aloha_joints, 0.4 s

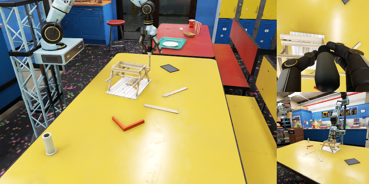R joints -32 31 -27 106 18 45 7, 694 128 245, 4 0 -100, 98 -19 4, 24, tips 0 -22 175, 30 18 177, 0 25 178, -30 95 177. Torso joints 510. Base. Camera 825 -1326 729, -12 86 -49, 99 14 -1
[-0.565, 0.533, -0.467, 1.846, 0.316, 0.793, 0.129, 0.16, 0.000, -0.022, 0.175, 0.030, 0.018, 0.177, 0.000, 0.025, 0.178, -0.030, 0.095, 0.177, 0.510, 0.000, 0.000, 0.000]

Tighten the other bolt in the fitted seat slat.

[-0.707, 0.575, -0.639, 1.846, 0.417, 0.826, 0.663, 0.06, 0.000, 0.001, 0.165, 0.030, -0.001, 0.170, 0.000, 0.004, 0.170, -0.030, 0.094, 0.177, 0.510, 0.000, 0.000, 0.000]
